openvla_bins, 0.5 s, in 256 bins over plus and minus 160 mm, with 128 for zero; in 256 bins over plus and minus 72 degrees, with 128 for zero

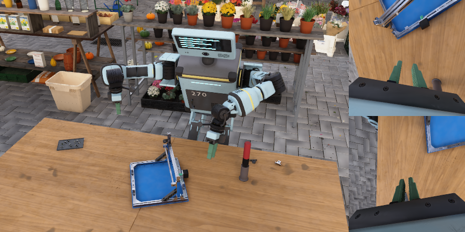R -295 -26 1809, 2 84 54, 16 53 -83, 11. L 172 185 1594, -19 96 22, 49 -10 87, 27. Base. Camera 1190, -2 -85 -53

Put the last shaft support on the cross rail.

128 128 128 128 128 128 26 189 88 116 110 184 113 63 128 128 128
